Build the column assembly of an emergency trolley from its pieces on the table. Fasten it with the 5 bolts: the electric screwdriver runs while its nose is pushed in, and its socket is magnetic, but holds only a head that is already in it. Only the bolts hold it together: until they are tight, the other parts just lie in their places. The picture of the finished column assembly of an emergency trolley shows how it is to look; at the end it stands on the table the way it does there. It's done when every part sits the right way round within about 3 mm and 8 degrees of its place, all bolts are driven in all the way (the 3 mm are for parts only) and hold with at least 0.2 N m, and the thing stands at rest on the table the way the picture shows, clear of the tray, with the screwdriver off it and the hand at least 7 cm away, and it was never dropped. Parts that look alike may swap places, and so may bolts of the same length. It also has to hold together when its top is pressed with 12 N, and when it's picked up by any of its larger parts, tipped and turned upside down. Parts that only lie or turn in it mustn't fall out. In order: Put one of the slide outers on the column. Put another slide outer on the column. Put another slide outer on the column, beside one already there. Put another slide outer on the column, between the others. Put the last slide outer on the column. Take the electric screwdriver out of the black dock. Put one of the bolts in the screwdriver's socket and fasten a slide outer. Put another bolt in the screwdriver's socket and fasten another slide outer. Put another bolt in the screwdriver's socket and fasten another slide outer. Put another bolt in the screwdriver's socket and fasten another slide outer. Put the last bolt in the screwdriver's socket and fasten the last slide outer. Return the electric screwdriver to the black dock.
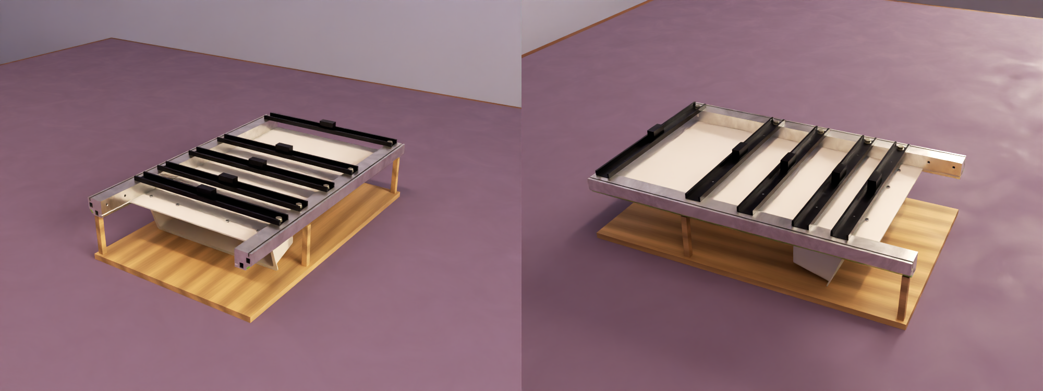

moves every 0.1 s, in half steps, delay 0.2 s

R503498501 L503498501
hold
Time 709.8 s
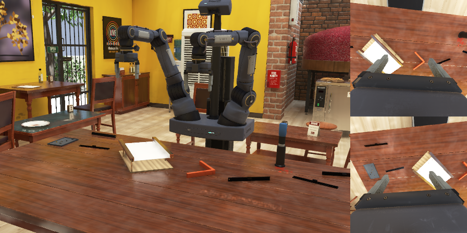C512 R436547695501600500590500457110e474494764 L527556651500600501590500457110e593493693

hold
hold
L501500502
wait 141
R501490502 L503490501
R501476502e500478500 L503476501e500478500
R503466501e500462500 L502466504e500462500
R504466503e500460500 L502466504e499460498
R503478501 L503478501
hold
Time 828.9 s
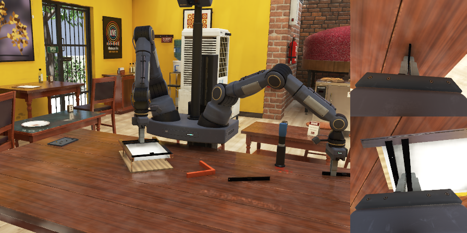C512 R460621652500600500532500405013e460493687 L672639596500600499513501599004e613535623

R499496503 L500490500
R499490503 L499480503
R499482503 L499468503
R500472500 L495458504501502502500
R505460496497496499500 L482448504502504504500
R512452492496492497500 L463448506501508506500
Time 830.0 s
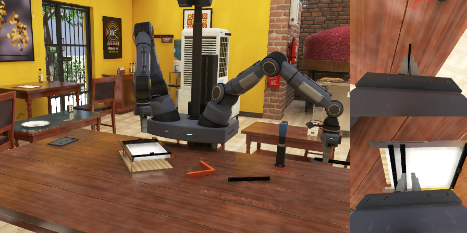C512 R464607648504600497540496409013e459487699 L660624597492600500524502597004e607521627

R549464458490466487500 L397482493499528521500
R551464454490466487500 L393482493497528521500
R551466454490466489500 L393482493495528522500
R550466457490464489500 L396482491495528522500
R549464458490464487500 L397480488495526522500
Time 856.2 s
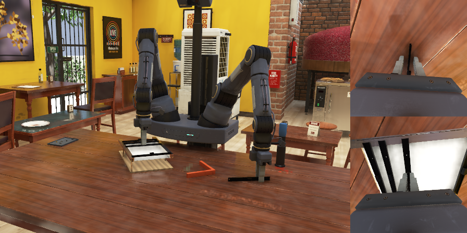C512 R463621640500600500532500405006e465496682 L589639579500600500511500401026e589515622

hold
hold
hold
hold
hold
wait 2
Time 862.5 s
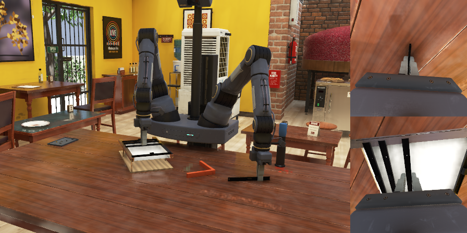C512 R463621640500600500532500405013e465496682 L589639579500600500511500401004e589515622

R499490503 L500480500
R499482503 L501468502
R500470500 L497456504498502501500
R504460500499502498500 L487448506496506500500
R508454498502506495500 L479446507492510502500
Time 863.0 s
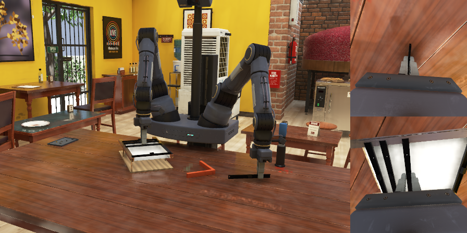C512 R463619640500600500532500405013e465495683 L589636579500600500511500401004e589512624

R513452494504512494500 L469452510487516501500
R517456490507518490505 L462462509483522501500
R522464485507524486500 L455468512481526502500
R526472484508528483500 L452472516479528503500
R526476486509530482500 L448472516478528504500
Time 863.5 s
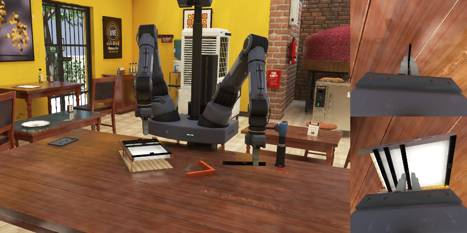C512 R467606637507600503521501402013e464491690 L581622581498599489496489401004e588501636

R528478485511530482500 L446470516478528504500
R530478484509530482500 L443468515478530501500
R529478482509532482500 L443470515478530501500
R529478482509532482500 L446472516478528504500
R529478482509530481500 L448472516478528504500
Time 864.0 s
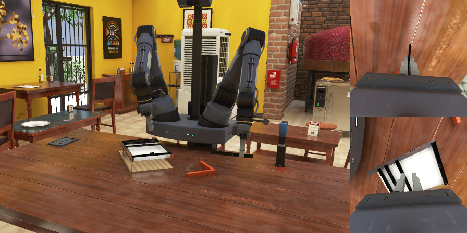C512 R475600632524597507493509401018e463492688 L567615584491595470470468410004e586494645

R528478485509530481500 L449472515479528503500
R527478483509532482500 L448472516478530504500
R529478478509530482500 L447472518478528504500
R529478478509530481500 L445474519477528502500
R528478480509530482500 L445474519477528502500
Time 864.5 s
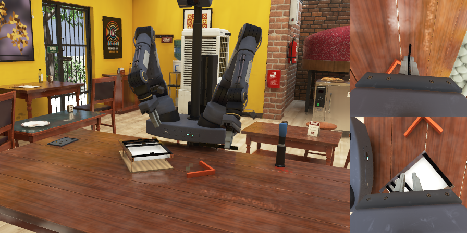C512 R483594627542590506467522408018e462494685 L552607588477586455449450430004e584490653

R529476482509530482500 L445472519479528503500
R532476479509532482500 L445470519479528503500
R529474478509532481500 L443470520477530502500
R526474481509530481500 L445472519477530502500
R526476481509530482500 L445470519478530504500
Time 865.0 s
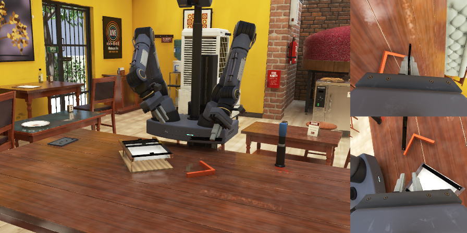C512 R492588620558582499447537424018e461495685 L537600593462575446435437458004e579487657

R528480480508528485500 L446470521479528503500
R531486481507526486500 L446470521478528504500
R531500486504518489500 L445470519478528504500
R530512488503512492500 L448472516479526503500
R526516494 L458476513483522501500
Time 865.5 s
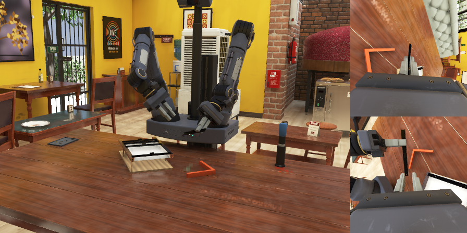C512 R499583614568572489436552443018e461495684 L522593597445562444429430491004e577486658

R519514498499504498500 L468482513487518501500
R514510502 L478488510492512502500
R507506501500500500500 L487494506496506500500
L495496503498502501500
L499498503
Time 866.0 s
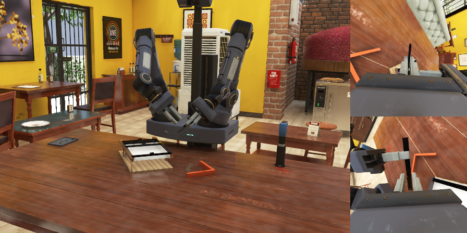C512 R505586613570571486435554447018e462496682 L513588600436555446430429512004e576486658

hold
hold
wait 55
R501500502
R504500500499502503500
R508504498
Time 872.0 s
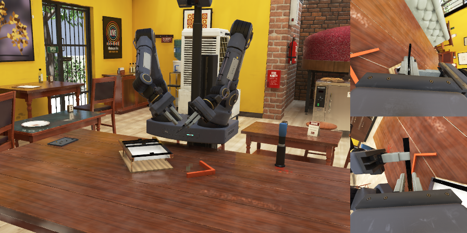C512 R505587612569571487435554447018e462496681 L513588600435554446430429513004e576486658

R512510497498502505500
R515512495496504506500
R516512497
R514510498
R510506498
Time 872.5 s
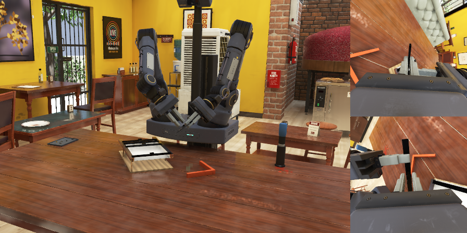C512 R508589611566573484432551447018e465496681 L513588600435554446430429513004e576486658

R504502500
hold
hold
R499498503500500500481
hold
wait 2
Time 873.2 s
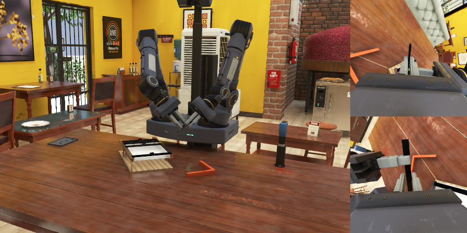C512 R510591611566573484431551448018e466497680 L513588600435554446430429513004e576486658

hold
hold
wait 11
L499498503499500498514
hold
L499498503500500500500
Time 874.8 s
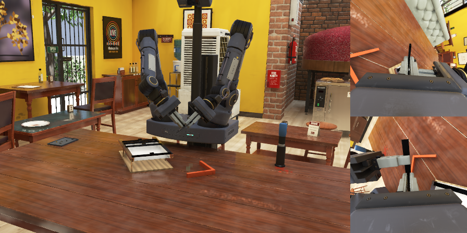C512 R510591611566573484431551448006e466497680 L513588600435554447430429513004e576486658

hold
hold
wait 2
L502496504
L505494506
L510490513
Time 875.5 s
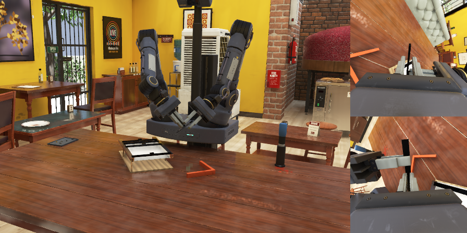C512 R510591611566573484431551448006e466497680 L513588600435554447430430513018e576486658

L517486517
R497500504498500501500 L521482521
R495500504499496503500 L524478522
R491502509498492505500 L521480521
R484504512495486509500 L517486518
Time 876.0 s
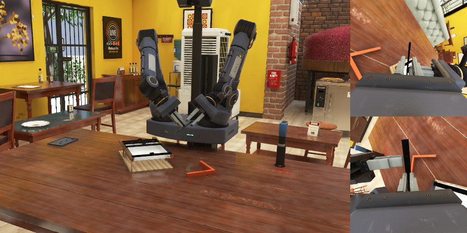C512 R510591611566573484431550447006e466497680 L516585603435554446430429513018e582486664

R477508513494480511500 L513490514
R473510513493474514500 L509492509
R470512516492470515500
R466514518491468518500 L500498504
R466516518492470517500
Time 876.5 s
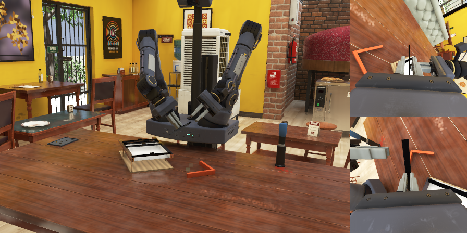C512 R505593613561578490436542435006e466497679 L521581607435554447430429513018e590486672

R466516518492468517500
R466516516491468519500
R466514516491468519500
R466514518491468518500
R465514519491468518500
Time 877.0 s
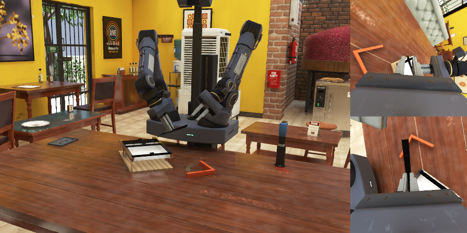C512 R496597617549587500454526415006e466498679 L521581607435554447430429513018e591486672

R464512517492468517500
R465512514492468517500
R465514514491470518500
R466516516491470518500
R465514514491468519500
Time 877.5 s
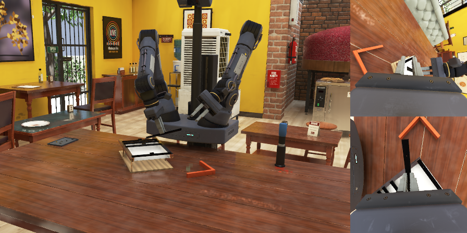C512 R485602621531595506481512403006e467497680 L521581607435554447430429513018e591486672

R467510513493468519500
R466510512492470517500
R464510512491468518500
R467512513491470518500
R470516512492472515500
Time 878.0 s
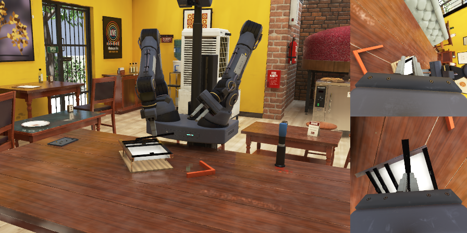C512 R477605624515599505507504400006e469496681 L521581607435554447430429513018e591486672

R476520511494478511500
R480524509496484511500
R487530506496490506500
R492532506497496504500
R495530504
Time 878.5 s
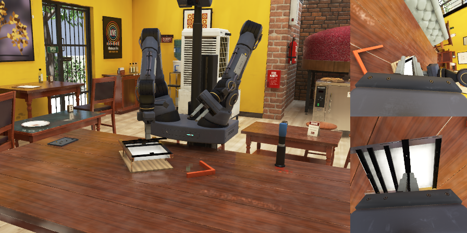C512 R469611627501600500530500405006e470496681 L521581607435554447430429513018e591486672

R501524502500500500500
R501516502
R499508503
R499502503
hold
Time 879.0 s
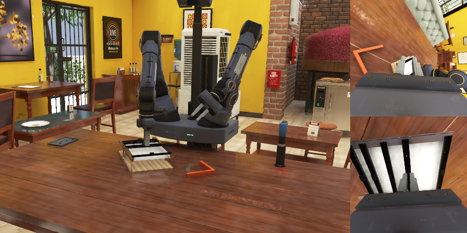C512 R468618627500600500532500405006e470499677 L521581607435554447430429513018e591486672

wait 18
R499500503
R499502503
R499506503
R499506503
R499506503
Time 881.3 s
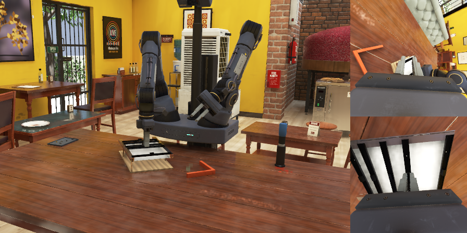C512 R468620627500600500532500405006e470499676 L521581607435554447430429513018e591486672

hold
R501502502499500498500
R501500502
R501500502500500500500
hold
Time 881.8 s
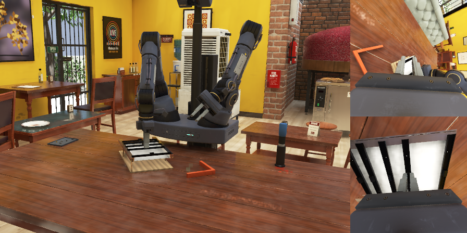C512 R468621627500600499532499405006e470500676 L521581607435554447430429513018e591486672

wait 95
R499500503500500500514
R499500503500500500507
hold
hold
hold
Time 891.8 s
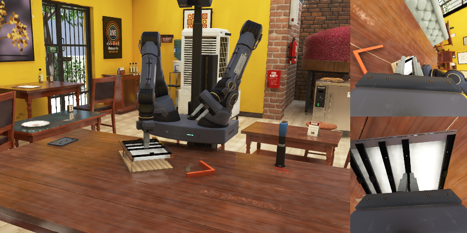C512 R468621627500600499532499405006e470500676 L521581607435554447430429513018e591486672

hold
L501498502500500500540
R501496502 L506498504502498499500
R499492503 L516498506504494500500
R499484503 L529498506506488499500
R501478502 L543496507510484498500
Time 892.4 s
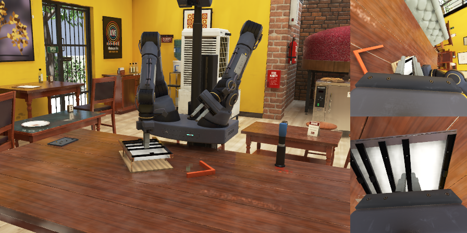C512 R468621627500600500532500405013e470500676 L521581607436555447430430512018e591486673

R497474504 L547496507514484498500
R494472505 L548498508515482500500
R490472507 L551498505514480498500
R481474511 L551496505514480496500
R471478518500502500500 L552498507514480498500
